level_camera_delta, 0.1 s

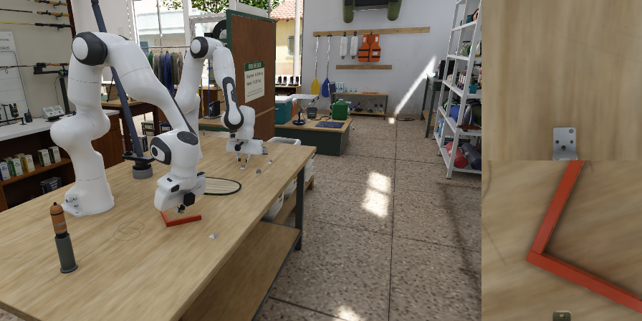R -227 527 1054, -19 97 17, 67 0 74, 12. L 2 556 1672, -10 97 -24, -93 -1 38, 34. Camera 605, -1 32 95, 100 2 0

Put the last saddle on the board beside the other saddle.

R496494555500493500499 L500500500
